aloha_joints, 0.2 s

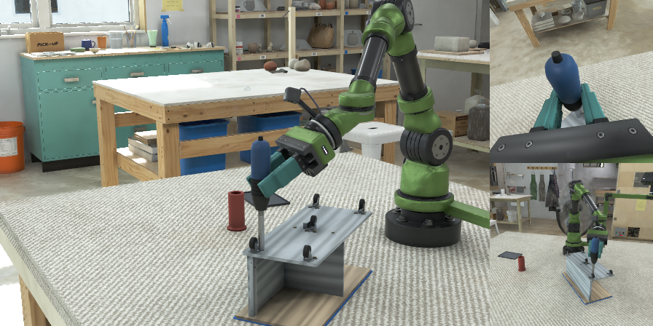R joints -4 20 30 106 -102 41 -88, 529 181 240, 85 -5 -53, -5 -100 0, 33. Camera 1087 1149 540, -46 -85 -23, -88 48 -2
[-0.063, 0.345, 0.532, 1.852, -1.788, 0.713, -1.527, 0.35]

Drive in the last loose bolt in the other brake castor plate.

[-0.064, 0.353, 0.530, 1.856, -1.798, 0.713, -1.513, 0.00]
